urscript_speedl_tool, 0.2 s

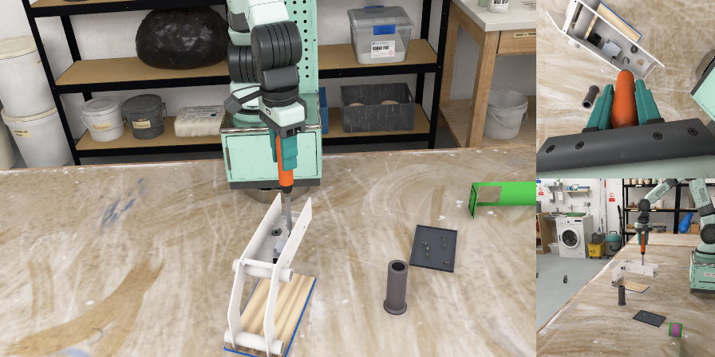R -7 500 852, 0 100 0, -44 0 90, 29. Camera 1579, -4 54 84, 100 8 0

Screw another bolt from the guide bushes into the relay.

speedl(in_tool([0.000, 0.000, -0.051, 0.00, 0.00, 0.00]), a=5)
rq_move(255)
